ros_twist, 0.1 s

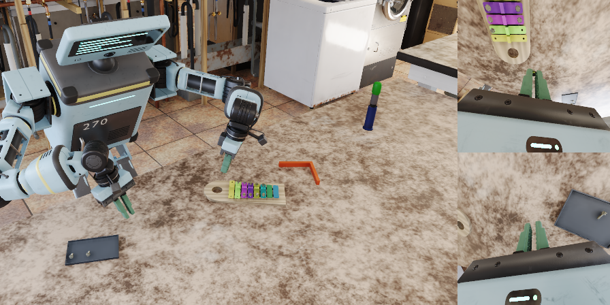R 536 -145 89, 22 26 -94, 13 -96 -23, 10. L 595 176 156, -15 -18 -97, 59 -80 6, 7. Base. Camera 1482 -536 915, -66 54 -53, 62 78 3

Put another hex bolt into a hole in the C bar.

right_twist: {linear: {x: 0.001, y: -0.126, z: -0.038}, angular: {x: -0.11, y: 0.32, z: -0.57}}
right_gripper: {position: 0.010}
left_twist: {linear: {x: 0.009, y: 0.075, z: -0.092}, angular: {x: 0.26, y: -0.14, z: 0.26}}
left_gripper: {position: 0.000}
cmd_vel: {linear: {x: 0.000, y: 0.000}, angular: {z: 0.00}}
